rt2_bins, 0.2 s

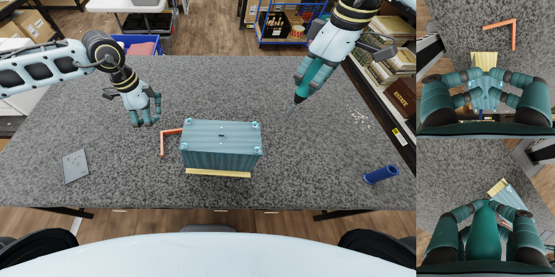R 448 -241 1161, 1 0 -100, -70 71 0, 7, tips 21 -11 128, 19 12 129, -19 7 128, -19 -10 128. L 453 169 1021, -2 -21 -98, 100 -7 0, 8, tips 19 12 110, 19 -12 110, -19 -12 109, -19 12 109. Base. Head 0 58. Camera 123 0 1434, 53 0 -85, 0 -100 0

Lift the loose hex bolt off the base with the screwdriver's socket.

0 130 109 128 129 127 129 255 128 128 128 128 128 128 128 128 128 128 128 128 128 128 128 128 128 128 237 128 128 128 128 128 128 128 128 128 128 128 128 128 128 128 128 128
